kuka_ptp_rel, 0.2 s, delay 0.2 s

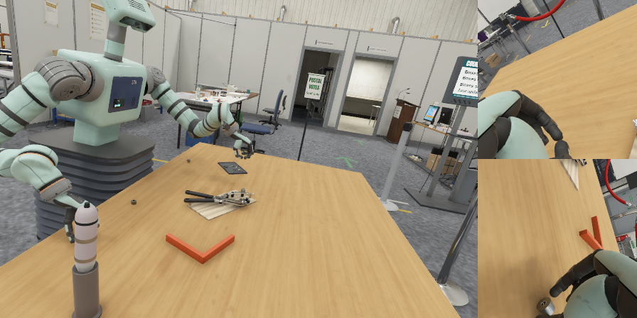R joints -26 33 29 127 74 -71 -23, 300 -456 16, 16 -28 -95, 88 47 1, 13, tips 12 21 105, 13 58 106, 5 36 62. L joints 56 16 -31 96 51 -128 123, 584 62 127, 12 -20 -97, -86 -51 0, 0, tips 15 -32 90, 15 -47 91, 6 -37 62. Torso joints 205. Base. Camera 739 -945 449, -16 94 -30, 97 21 14

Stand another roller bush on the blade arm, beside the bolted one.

R: PTP_REL {A1 -0.87, A2 -6.59, A3 -1.45, A4 2.04, A5 -9.96, A6 6.06, A7 -7.59}
R: GRIP(13.5)
L: PTP_REL {A1 0.06, A2 -0.04, A3 0.06, A4 0.02, A5 0.06, A6 -0.14, A7 0.03}
